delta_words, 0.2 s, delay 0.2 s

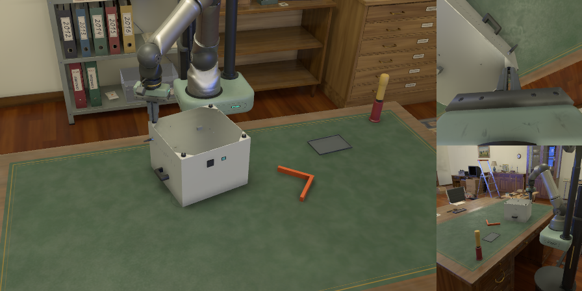R -200 852 1390, 1 100 0, -98 1 17, 5. Base. Camera 1065, 1 57 82, 100 -2 0

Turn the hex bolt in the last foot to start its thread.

R up 3 tipaway 0 open 14
